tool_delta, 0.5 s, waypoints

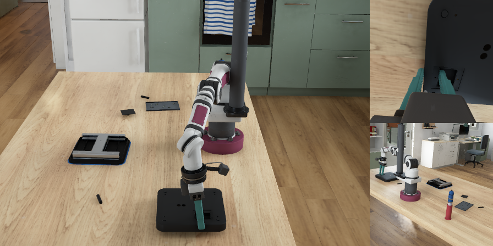R 54 854 1239, 14 99 0, -2 0 100, 29. Camera 893, 0 41 91, 100 -1 0

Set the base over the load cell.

R497501482499500500471
